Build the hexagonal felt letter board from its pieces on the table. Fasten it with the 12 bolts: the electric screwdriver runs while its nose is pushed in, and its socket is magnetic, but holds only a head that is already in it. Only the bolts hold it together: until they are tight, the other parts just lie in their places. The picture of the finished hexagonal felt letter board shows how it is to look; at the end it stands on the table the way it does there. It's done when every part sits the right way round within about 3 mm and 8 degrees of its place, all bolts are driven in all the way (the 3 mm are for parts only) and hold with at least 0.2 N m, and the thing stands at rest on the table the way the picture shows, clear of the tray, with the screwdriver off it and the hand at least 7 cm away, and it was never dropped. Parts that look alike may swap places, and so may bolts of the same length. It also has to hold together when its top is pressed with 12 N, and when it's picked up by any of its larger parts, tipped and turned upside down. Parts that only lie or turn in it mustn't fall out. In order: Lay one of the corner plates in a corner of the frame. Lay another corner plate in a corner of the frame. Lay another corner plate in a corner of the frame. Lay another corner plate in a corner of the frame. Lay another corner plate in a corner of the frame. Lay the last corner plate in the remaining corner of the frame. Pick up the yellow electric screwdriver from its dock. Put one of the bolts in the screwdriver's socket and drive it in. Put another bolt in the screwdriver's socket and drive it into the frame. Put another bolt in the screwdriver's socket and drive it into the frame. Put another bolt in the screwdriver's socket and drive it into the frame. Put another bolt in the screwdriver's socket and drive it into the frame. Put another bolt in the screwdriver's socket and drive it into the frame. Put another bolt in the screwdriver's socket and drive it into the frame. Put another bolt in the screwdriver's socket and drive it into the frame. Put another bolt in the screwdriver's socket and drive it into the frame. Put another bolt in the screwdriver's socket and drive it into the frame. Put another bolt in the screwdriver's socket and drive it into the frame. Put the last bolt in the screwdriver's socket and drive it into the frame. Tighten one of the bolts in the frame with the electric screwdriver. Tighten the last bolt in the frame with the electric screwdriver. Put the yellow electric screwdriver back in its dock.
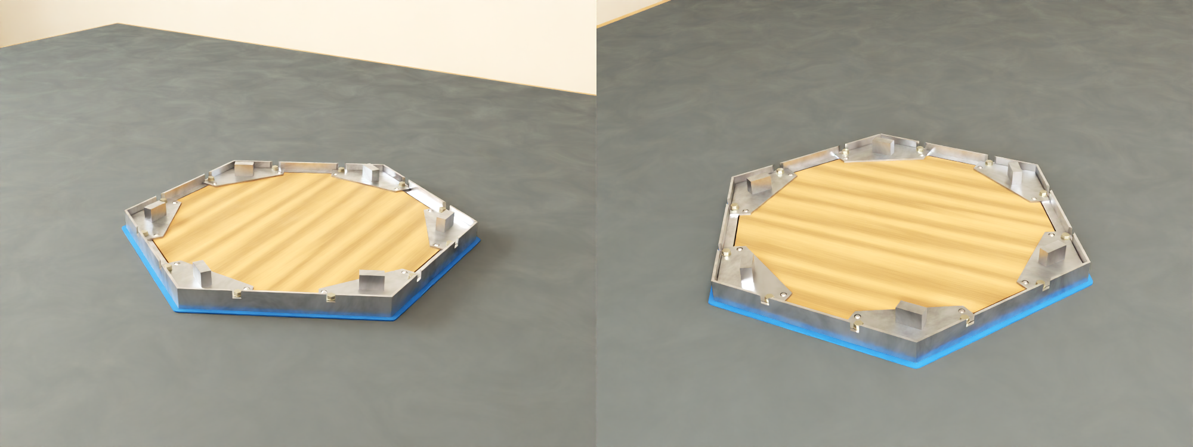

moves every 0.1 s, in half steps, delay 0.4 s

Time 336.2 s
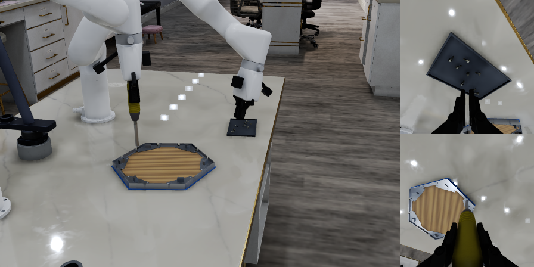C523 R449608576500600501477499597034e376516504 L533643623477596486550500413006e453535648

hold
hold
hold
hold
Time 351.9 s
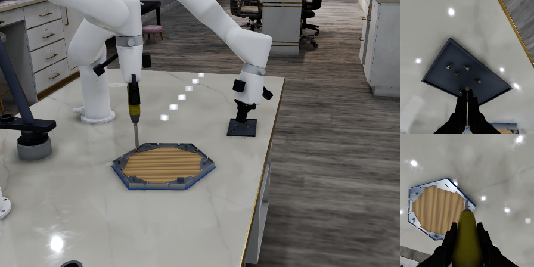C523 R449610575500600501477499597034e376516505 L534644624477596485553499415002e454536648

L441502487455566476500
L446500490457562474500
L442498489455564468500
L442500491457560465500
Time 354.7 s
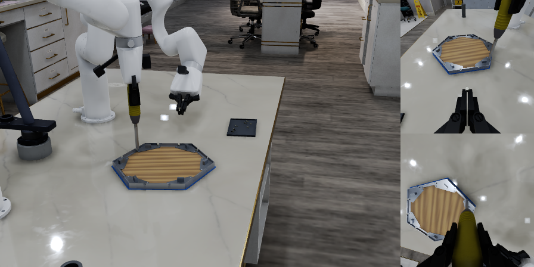C523 R449610575500600501477499597034e376516505 L482633614481552417403500523002e426519661

R498506499
hold
hold
hold
hold
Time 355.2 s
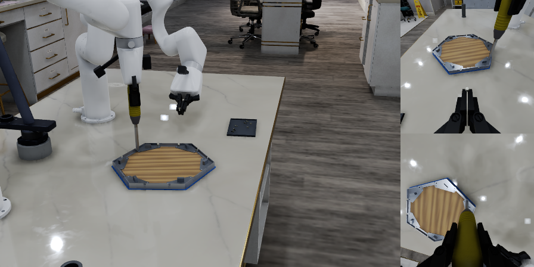C523 R449611575500600501477499597034e376516505 L482633614481552417403500523002e426519661

R500508500498500500500
R500510500
R500514498
hold
R499512496
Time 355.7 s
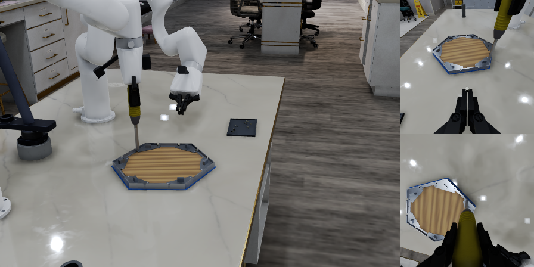C523 R449611575500600501477499597034e376516505 L482633614481552417403500523002e426519661

hold
hold
R499510496498500500500
hold
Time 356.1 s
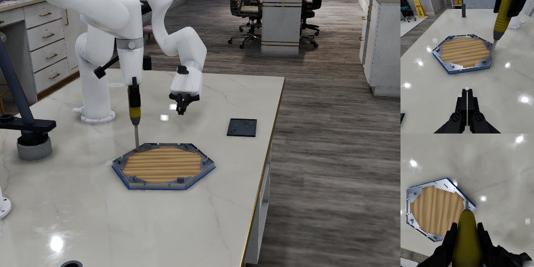C523 R449612575500600501477499597034e376516506 L482633614481552417403500523002e426519661

R497512497
hold
hold
hold
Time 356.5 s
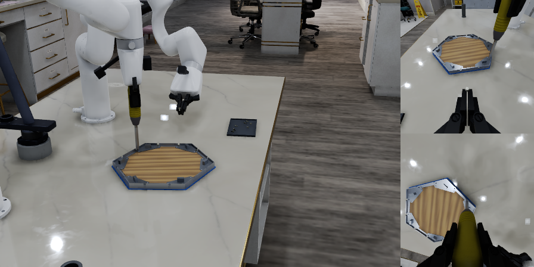C523 R449612575500600501476499597034e376516506 L482633614481552417403500523002e426519661

hold
hold
hold
R495512497
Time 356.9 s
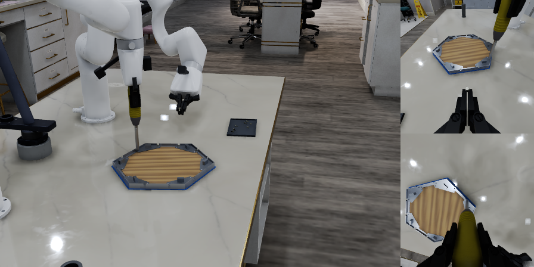C523 R449612575500600501476499597034e376516506 L482633614481552417403500523002e426519661

hold
hold
hold
hold
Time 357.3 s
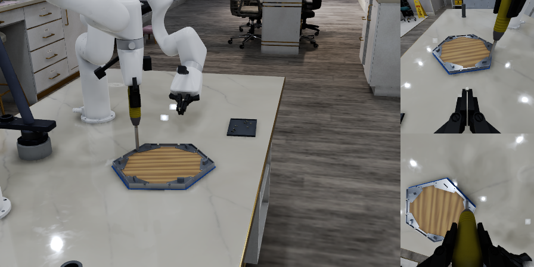C523 R449612575500600501476499597034e376516506 L482633614481552417403500523002e426519661

hold
hold
hold
R497512497
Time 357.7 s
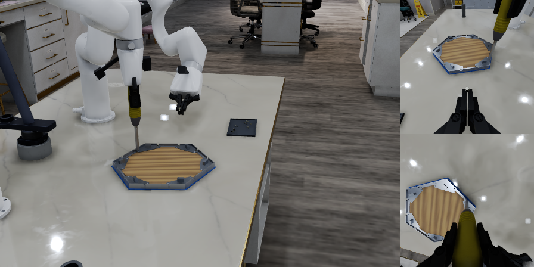C523 R449612576500600501476500597034e376516506 L482633614481552417403500523002e426519661

hold
hold
R497508495
R497502497500500500500
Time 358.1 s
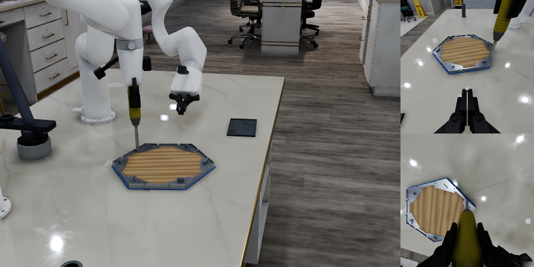C523 R449612576500600501476500597034e376516506 L482633614481552417403500523002e426519661

R499496496
R500496498
hold
hold
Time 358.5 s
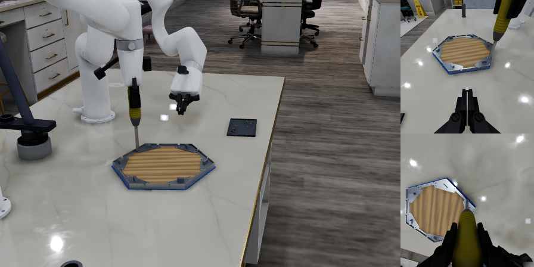C523 R449612575500600501476499597034e376516506 L482633614481552417403500523002e426519661

hold
hold
hold
hold
